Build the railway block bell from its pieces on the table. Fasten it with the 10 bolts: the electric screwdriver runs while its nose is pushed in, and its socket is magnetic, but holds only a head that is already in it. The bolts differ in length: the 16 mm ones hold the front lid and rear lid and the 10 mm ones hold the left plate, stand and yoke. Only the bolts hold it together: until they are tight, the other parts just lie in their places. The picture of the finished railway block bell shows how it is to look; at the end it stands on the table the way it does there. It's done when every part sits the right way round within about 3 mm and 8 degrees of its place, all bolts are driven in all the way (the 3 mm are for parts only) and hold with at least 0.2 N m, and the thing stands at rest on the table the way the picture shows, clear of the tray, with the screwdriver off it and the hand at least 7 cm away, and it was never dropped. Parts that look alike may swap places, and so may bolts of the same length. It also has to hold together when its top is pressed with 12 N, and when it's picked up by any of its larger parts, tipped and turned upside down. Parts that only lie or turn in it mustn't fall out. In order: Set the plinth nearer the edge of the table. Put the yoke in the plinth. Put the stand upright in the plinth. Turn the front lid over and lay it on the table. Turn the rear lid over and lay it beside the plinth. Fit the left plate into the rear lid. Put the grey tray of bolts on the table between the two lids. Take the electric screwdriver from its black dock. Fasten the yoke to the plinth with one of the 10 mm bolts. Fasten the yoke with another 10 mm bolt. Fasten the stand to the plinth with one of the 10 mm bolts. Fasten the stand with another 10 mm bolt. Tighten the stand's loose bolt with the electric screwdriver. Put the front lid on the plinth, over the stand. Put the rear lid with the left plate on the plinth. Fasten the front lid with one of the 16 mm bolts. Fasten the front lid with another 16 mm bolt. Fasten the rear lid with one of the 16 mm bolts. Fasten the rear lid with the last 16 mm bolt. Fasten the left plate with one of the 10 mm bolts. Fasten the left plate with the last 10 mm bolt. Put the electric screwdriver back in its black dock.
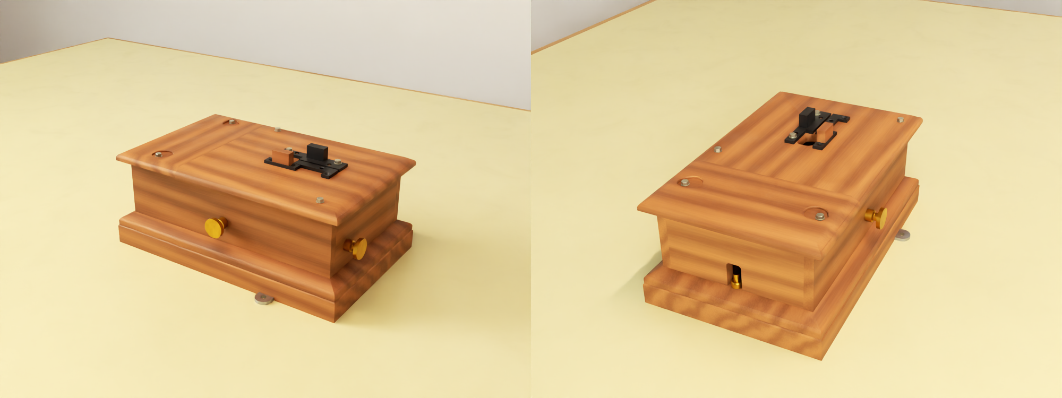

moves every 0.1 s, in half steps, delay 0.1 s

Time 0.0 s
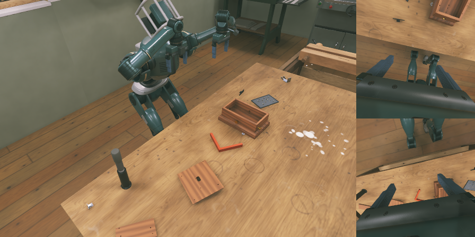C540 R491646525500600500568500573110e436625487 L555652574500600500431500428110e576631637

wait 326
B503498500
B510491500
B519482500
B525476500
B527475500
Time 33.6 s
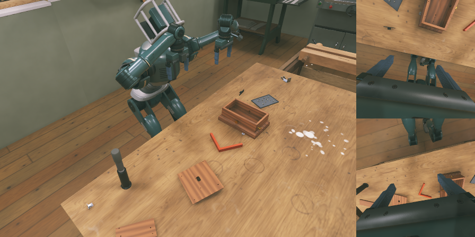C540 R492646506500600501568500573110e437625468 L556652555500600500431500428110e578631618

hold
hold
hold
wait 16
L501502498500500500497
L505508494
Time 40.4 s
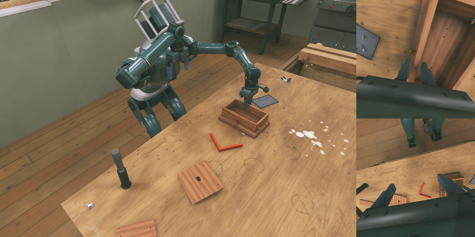C540 R492646507500600500568500573110e437625469 L591711517500600500428500430029e577652591

L500526500
L500512500
hold
hold
L500500500500500500470
hold
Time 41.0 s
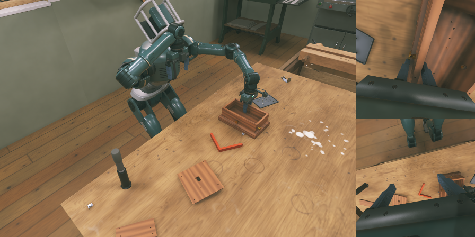C540 R492646507500600500568500573110e437625469 L591717517501600500428500430029e577655591

hold
hold
hold
hold
hold
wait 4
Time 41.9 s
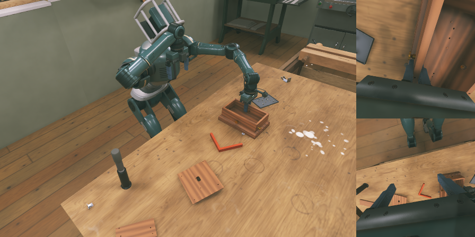C540 R492646507500600500568500573110e437625469 L591717517501600500428500430012e577655591

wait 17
L500492500
L500482500
L491464505
L479448508e502466514
L463444514
L449462525
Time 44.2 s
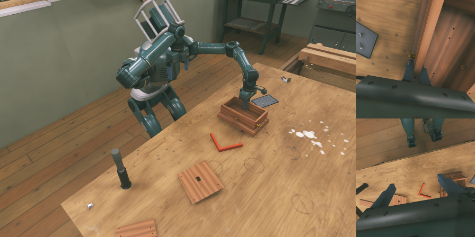C540 R492646507500600500568500573110e437625469 L588711518502600502428502430012e577652591

L433480536
L422490542
L422492542
L428496538
L444508527
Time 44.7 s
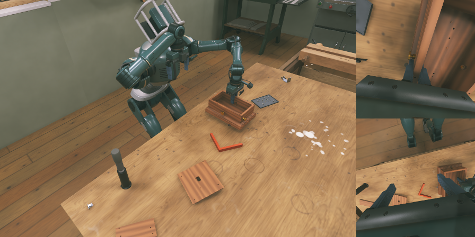C540 R492646507500600500568500573110e437626469 L571709529502600502428502430012e579648601

L461520518
L479524508
L492518503
L497506497
L499498497
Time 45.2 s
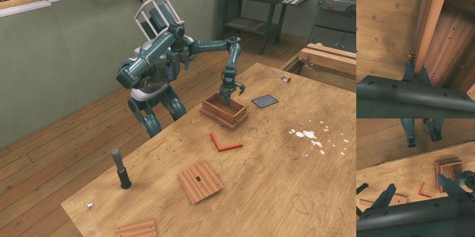C540 R492646507500600500568500573110e437626469 L564715532501600502428502430012e580650604

L498494499492500503500
hold
hold
L499492497
hold
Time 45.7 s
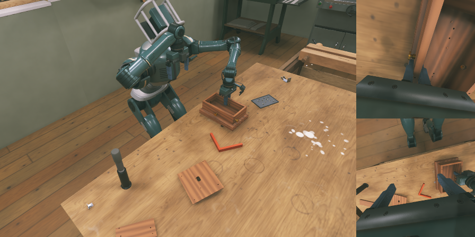C540 R492646507500600500568500573110e437626469 L564715532501600500428501430012e581650605

hold
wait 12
L498498499
L499504497
L499508497
L499504497
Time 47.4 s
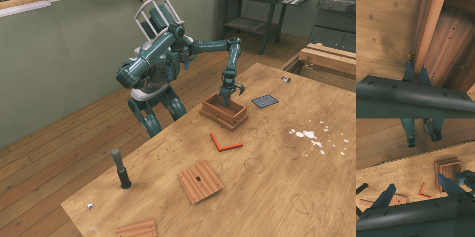C540 R492646507500600500568500573110e437626469 L564716532501600500428501430012e581651605

L498500499
L498500499
hold
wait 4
L500508500500500500518
hold
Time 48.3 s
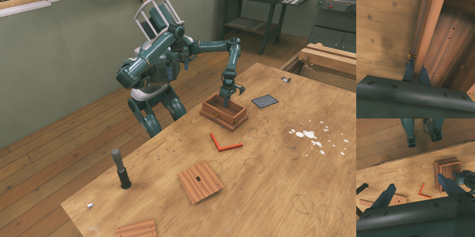C540 R492646507500600500568500573110e437626469 L564717532501600500428500430011e581652604

L499506502
L499500502
hold
hold
hold
L500494500
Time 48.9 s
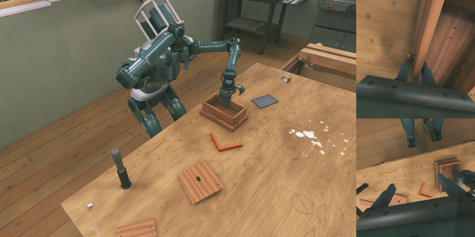C540 R492646507500600500568500573110e437626469 L563718532501600500428500430030e581652604

L500488500
L500478500
L500468500
L500456500e497474501
L500446500
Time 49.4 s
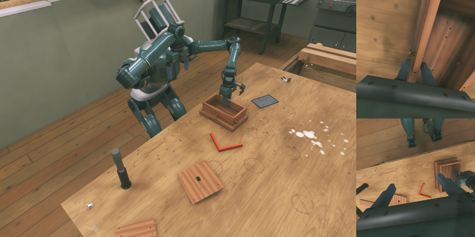C540 R492646507500600500568500573110e437626469 L563713532501600500428500430030e581650605

L500446500
L500454500
L500466500
L500478500
hold
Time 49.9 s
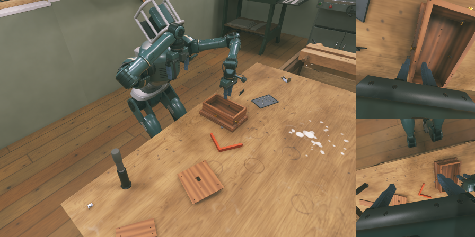C540 R492646507500600500568500573110e437625469 L563701532501600500428500430030e580644606

hold
L500500500
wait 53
B500501500
B500504500
B500507500
B500511500
